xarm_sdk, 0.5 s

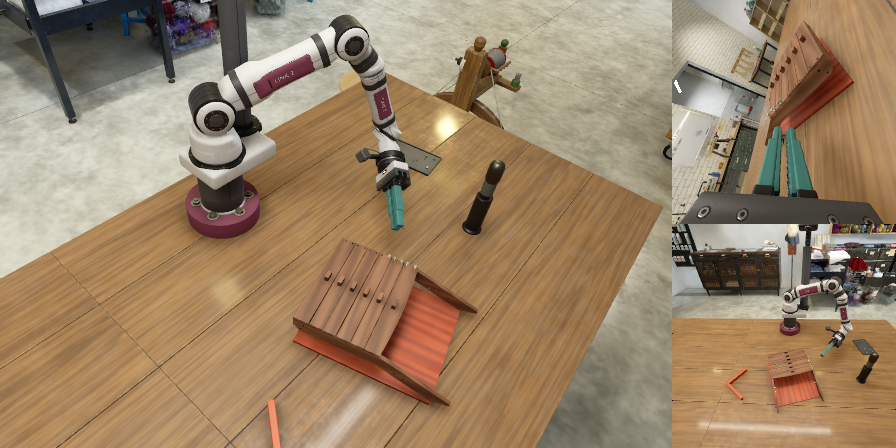R 358 196 87, 67 -67 -31, -46 -6 -88, 6. Camera 682 -484 829, -41 56 -72, 75 65 8
arm.set_servo_cartesian([358.2, 195.9, 87.0, -109.2, -20.5, -128.0])
arm.set_gripper_position(65)

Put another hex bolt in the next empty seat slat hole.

arm.set_servo_cartesian([375.2, 165.7, 111.0, -106.5, -59.9, -107.4])
arm.set_gripper_position(1)
